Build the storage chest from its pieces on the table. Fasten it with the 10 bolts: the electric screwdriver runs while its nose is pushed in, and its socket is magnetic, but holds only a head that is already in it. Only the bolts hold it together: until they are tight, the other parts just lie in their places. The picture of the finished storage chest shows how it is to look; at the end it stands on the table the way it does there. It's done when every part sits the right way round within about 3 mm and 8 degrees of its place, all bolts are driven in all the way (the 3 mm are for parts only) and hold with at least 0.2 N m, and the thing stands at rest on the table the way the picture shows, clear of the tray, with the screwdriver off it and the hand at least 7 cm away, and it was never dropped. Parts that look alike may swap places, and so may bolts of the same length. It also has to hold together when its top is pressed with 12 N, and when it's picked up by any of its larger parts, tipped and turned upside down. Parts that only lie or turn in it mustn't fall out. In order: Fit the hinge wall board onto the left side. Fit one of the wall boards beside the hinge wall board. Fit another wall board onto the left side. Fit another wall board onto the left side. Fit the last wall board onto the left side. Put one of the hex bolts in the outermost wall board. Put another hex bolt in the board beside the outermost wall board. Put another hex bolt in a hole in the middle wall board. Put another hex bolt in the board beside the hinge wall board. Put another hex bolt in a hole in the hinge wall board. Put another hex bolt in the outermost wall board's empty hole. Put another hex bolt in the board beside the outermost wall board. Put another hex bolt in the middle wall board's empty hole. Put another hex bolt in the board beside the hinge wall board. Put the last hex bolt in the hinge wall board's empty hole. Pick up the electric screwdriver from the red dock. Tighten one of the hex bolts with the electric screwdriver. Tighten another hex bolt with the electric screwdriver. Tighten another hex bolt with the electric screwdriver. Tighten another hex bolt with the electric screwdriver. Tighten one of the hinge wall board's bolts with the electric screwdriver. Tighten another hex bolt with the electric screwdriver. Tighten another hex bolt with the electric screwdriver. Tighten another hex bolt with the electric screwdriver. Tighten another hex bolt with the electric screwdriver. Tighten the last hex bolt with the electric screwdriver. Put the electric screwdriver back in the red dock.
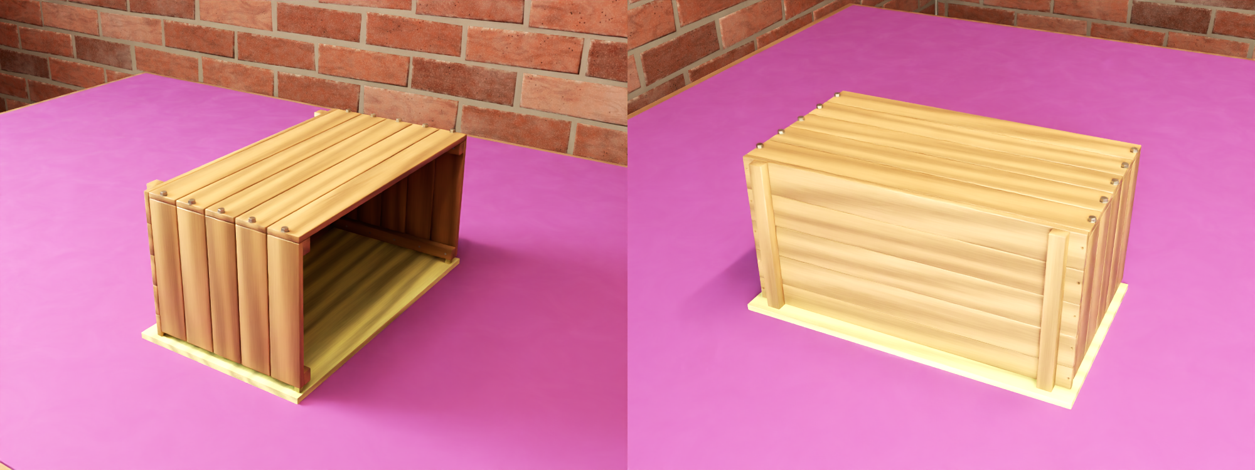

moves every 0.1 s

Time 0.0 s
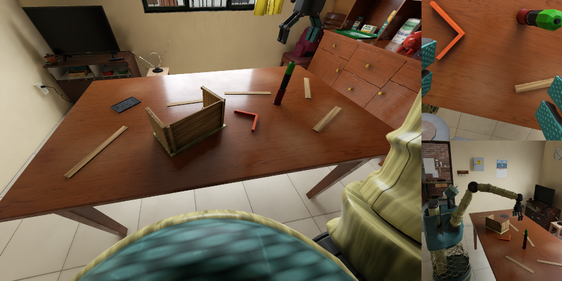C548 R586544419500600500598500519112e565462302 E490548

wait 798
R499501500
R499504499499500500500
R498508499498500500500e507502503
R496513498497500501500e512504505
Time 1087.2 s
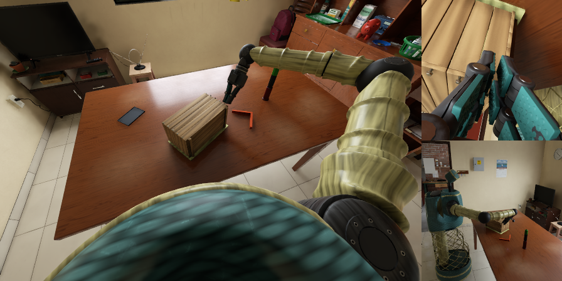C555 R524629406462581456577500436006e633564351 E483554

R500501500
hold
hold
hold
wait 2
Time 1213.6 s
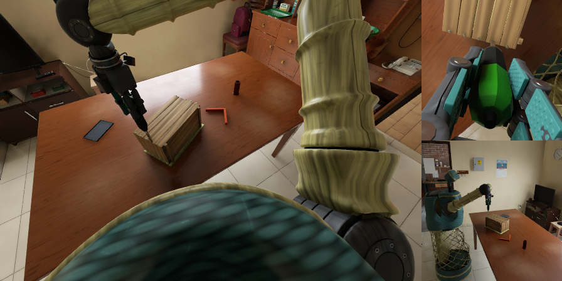C555 R438584337499600500585501448031e555507360 E483554

R500487499
R500492500
hold
hold
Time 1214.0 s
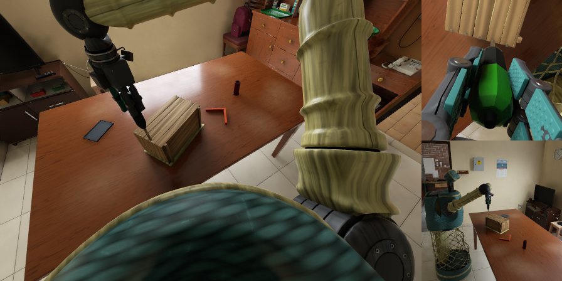C555 R437581337498600501585502448031e555506359 E483554

R500498499
hold
hold
hold
hold
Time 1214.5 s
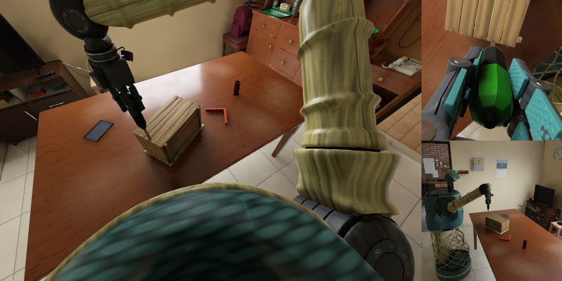C555 R438581337498600501585502448031e555506359 E483554

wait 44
R501499499
R505499497
R510499494
R515500491
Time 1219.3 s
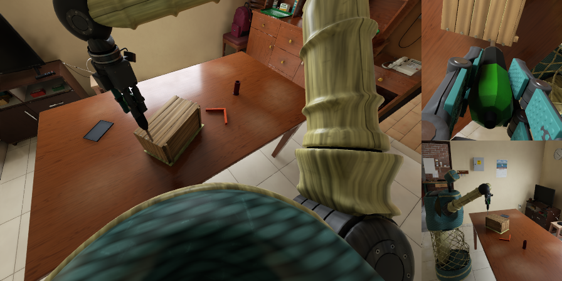C555 R441581335498600501585502448031e557506359 E484554

R516501491e513501500
R511501494
R506501496
R502501498
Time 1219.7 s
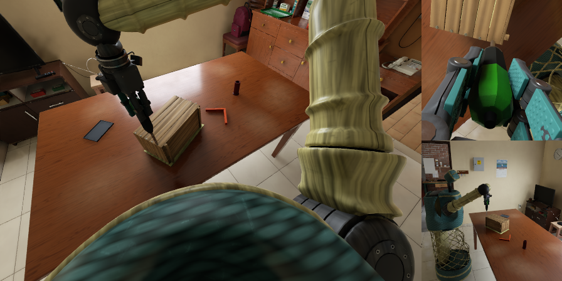C555 R445582333498600501585502448031e562506359 E483554

R501501499
R500502500
R500503500
R500505500
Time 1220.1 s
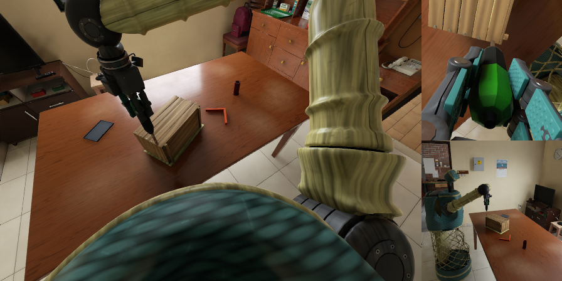C555 R445583333498600500585501448031e562506359 E483554

R500507500
R499507501
R499507501
hold
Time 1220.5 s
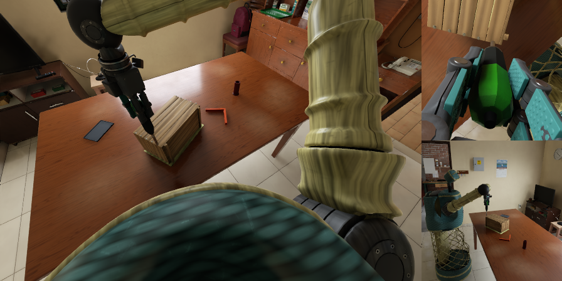C555 R445584334499600500585501448031e561507360 E483554

hold
hold
hold
hold
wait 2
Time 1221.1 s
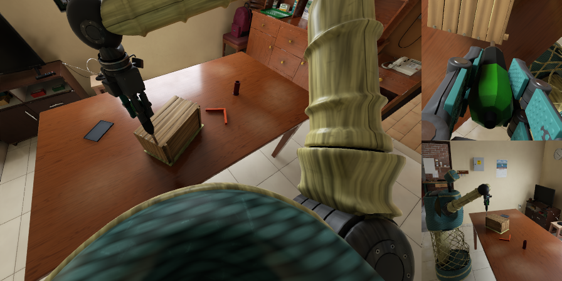C555 R445584334499600500585501448031e561506360 E483554

hold
R500505500
R500502500
R500498501e501501501
R500496502
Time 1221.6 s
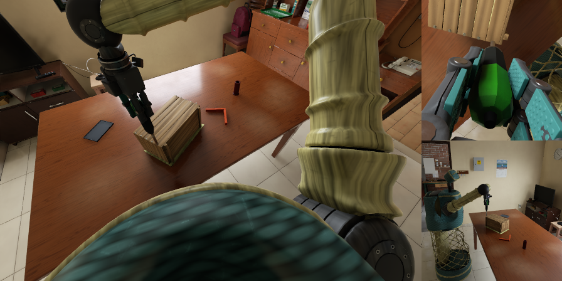C555 R445583333499600500585501448031e562506359 E483554

hold
R499499501
hold
hold
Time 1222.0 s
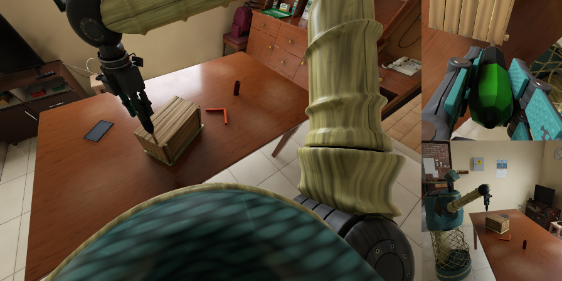C555 R445583334499600500585501448031e562507360 E483554

R500500500
R501500499
R500501499
R500502499
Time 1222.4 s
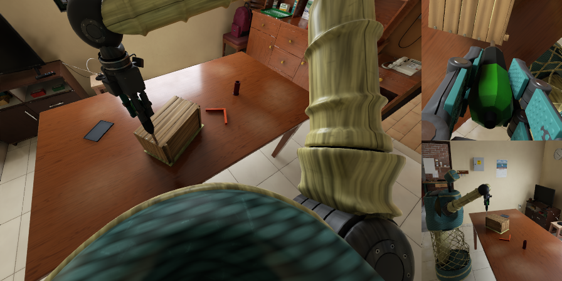C555 R445583334498600500585501448031e562507359 E484554

R500504499
R500506499501500500500
R500507499
hold
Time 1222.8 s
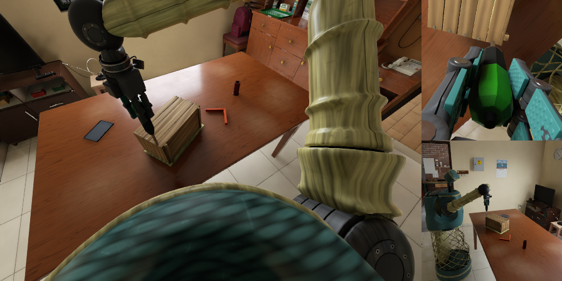C555 R445585333498600501585502448031e561506359 E483554

R500505500
hold
hold
hold
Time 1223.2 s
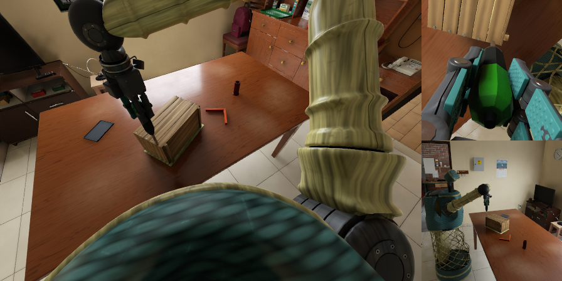C555 R445585333498600501585502448031e561506359 E483554

hold
hold
hold
hold
